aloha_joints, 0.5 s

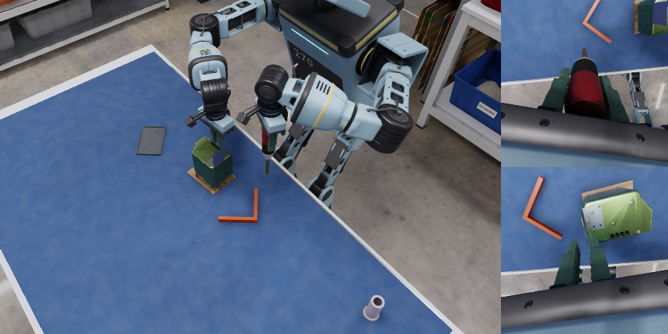R joints 110 5 -87 70 -91 93 58, 534 17 259, 0 0 -100, 12 -99 0, 14. L joints 124 40 -84 96 -77 104 39, 488 205 390, 0 1 -100, -34 -94 -1, 37. Torso joints 465. Base. Camera 1063 826 1329, -40 -48 -78, -78 63 1
[2.166, 0.695, -1.470, 1.679, -1.341, 1.816, 0.673, 0.34, 1.916, 0.081, -1.511, 1.218, -1.584, 1.627, 1.016, 0.13, 0.465, 0.000, 0.000, 0.000]

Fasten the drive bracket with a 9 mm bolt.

[2.167, 0.692, -1.469, 1.675, -1.340, 1.818, 0.673, 0.25, 1.914, 0.082, -1.511, 1.218, -1.584, 1.627, 1.014, 0.13, 0.465, 0.005, -0.022, 0.000]
